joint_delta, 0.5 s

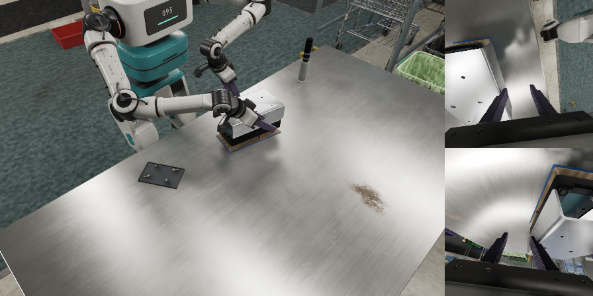R joints 61 22 -62 74 -96 54 -35, 608 33 895, 26 70 -67, -94 33 -3, 61. L joints 94 13 -104 106 85 -101 -16, 391 103 890, 10 41 -91, -95 30 3, 60. Torso joints 355. Base. Camera 1125 -832 1745, -46 54 -70, 76 65 1

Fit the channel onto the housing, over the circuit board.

R485492498491512497492503 L493504493484478514477503 B500500500
